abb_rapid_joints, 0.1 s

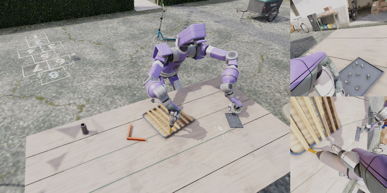R joints 104 46 -29 55 75 -85 -122, 691 -425 186, 73 -22 -65, -8 91 -40, 0, tips 70 93 79, 21 45 91, 5 41 77, -13 44 52. L joints 130 26 -117 81 54 -62 123, 691 135 30, 22 -21 -95, -71 -70 0, 5, tips 18 -33 107, 18 -61 108, 7 -44 74, -10 -40 66. Torso joints 303. Base. Camera 1320 -912 1063, -70 31 -64, 42 91 -1
T_ROB_R: MoveAbsJ [104.1,46.3,-28.7,55.0,75.3,-85.0,-122.4], vmax, fine, tool0;
T_ROB_R: g_MoveTo 0.0;
T_ROB_R: Set_thumb [69.9,93.1,79.1];
T_ROB_R: Set_index [21.3,44.8,90.8];
T_ROB_R: Set_middle [5.0,40.6,76.7];
T_ROB_R: Set_ring [-13.0,44.1,51.6];
T_ROB_L: MoveAbsJ [129.9,25.9,-117.5,81.3,54.2,-62.5,123.2], vmax, fine, tool0;
T_ROB_L: g_MoveTo 4.7;
T_ROB_L: Set_thumb [17.6,-32.8,106.7];
T_ROB_L: Set_index [17.9,-61.1,107.8];
T_ROB_L: Set_middle [6.6,-43.7,74.4];
T_ROB_L: Set_ring [-9.8,-40.4,65.7];
Set_torso [302.6];
Set_base [0.0,0.0,0.0];

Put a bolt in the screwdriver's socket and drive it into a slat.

T_ROB_R: MoveAbsJ [104.1,46.3,-28.7,55.1,75.4,-85.1,-122.3], vmax, fine, tool0;
T_ROB_R: Set_thumb [64.6,95.4,80.7];
T_ROB_R: Set_index [21.3,42.8,84.3];
T_ROB_R: Set_middle [4.7,41.5,70.3];
T_ROB_R: Set_ring [-12.3,46.0,49.3];
T_ROB_L: g_MoveTo 4.8;
T_ROB_L: Set_thumb [17.6,-32.6,106.7];
T_ROB_L: Set_index [17.7,-61.2,107.7];
T_ROB_L: Set_middle [6.6,-43.7,74.5];
T_ROB_L: Set_ring [-9.8,-40.6,65.2];
